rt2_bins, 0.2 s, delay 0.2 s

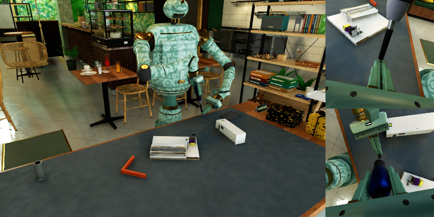R 349 -15 1033, 0 29 -96, 100 -5 -2, 35. L 347 46 879, 1 -83 -55, -100 -1 0, 2. Base. Camera 1427 -906 1505, -79 47 -39, 51 86 0

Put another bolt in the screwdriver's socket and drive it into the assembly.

0 128 128 128 126 140 86 199 129 129 129 128 128 128 255 128 128 128
